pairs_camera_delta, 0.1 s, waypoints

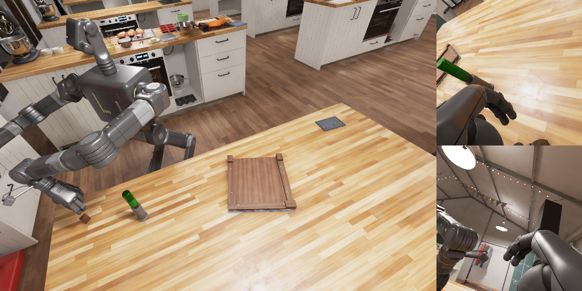R -872 109 803, 83 55 -7, 15 -35 -93, 48, tips 15 15 124, 24 78 125, 6 79 125, -10 40 65, -22 39 59. L -579 257 849, -1 68 73, -95 -23 20, 33, tips 15 -23 125, 24 -71 125, 7 -70 125, -10 -40 66, -21 -39 60. Base. Camera 850, -7 -72 -69

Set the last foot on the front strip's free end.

R: position x=+0 y=+0 z=+0 rotation rx=+0.2 ry=-0.2 rz=+0.1 grip=-1 thumb thumb_x=+0 thumb_y=+1 thumb_z=+0 index index_x=-1 index_y=+0 index_z=+0 middle middle_x=+0 middle_y=+0 middle_z=+0 ring ring_x=+0 ring_y=+0 ring_z=+0 little little_x=+1 little_y=+0 little_z=-2 | L: position x=-13 y=-3 z=+10 rotation rx=-3.0 ry=+7.7 rz=+0.9 grip=+1 thumb thumb_x=+0 thumb_y=+0 thumb_z=+0 index index_x=+0 index_y=+0 index_z=+0 middle middle_x=+0 middle_y=+0 middle_z=+0 ring ring_x=+0 ring_y=+0 ring_z=-1 little little_x=+0 little_y=+0 little_z=-1 | base forward=+0 left=+0 turn_left=+0.0
